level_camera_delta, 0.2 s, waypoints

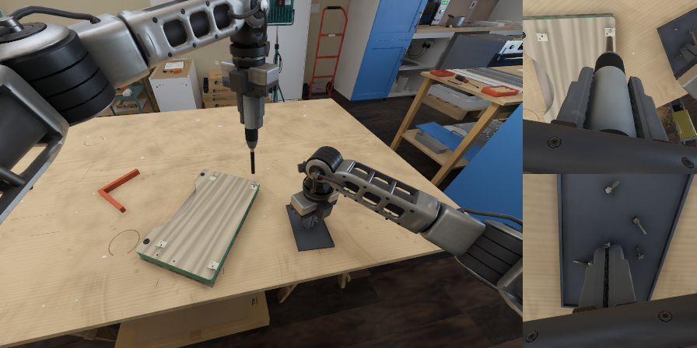R 130 472 323, 0 100 0, 88 0 47, 2. L -23 222 436, 0 100 0, 83 0 -56, 32. Base. Head 4 42. Camera 487, 0 67 74, 100 0 0

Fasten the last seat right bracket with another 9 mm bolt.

R501502500500500500498 L500499500500500500468 B500500500 E499500
